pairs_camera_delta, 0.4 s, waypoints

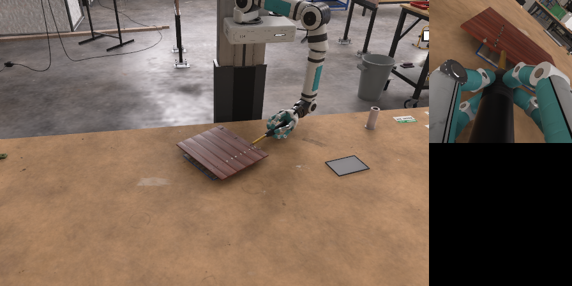R 263 -56 1525, -74 52 -44, -59 -16 79, 26, tips 0 -23 145, 19 -8 144, 13 13 144, -9 18 144, -23 -4 145. Base. Camera 864, 0 -83 -56

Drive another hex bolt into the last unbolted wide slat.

position x=+4 y=-7 z=+3 rotation rx=+0.4 ry=+0.2 rz=-0.3 grip=-15 thumb thumb_x=+0 thumb_y=+23 thumb_z=-13 index index_x=-26 index_y=+10 index_z=-18 middle middle_x=-18 middle_y=-20 middle_z=-18 ring ring_x=+14 ring_y=-27 ring_z=-21 little little_x=+32 little_y=+5 little_z=-22 | base forward=+0 left=+0 turn_left=+0.0
